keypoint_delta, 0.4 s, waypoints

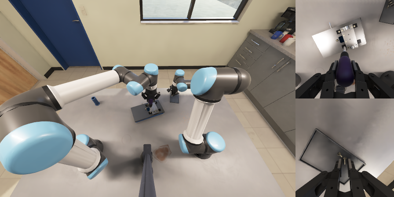R 275 827 683, 0 100 -1, -47 0 88, 14. L 23 607 443, 1 100 1, 100 -1 2, 34. Camera 1616, 0 80 60, 100 0 0

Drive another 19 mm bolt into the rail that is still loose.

R500500500 L499501498490500501509500501
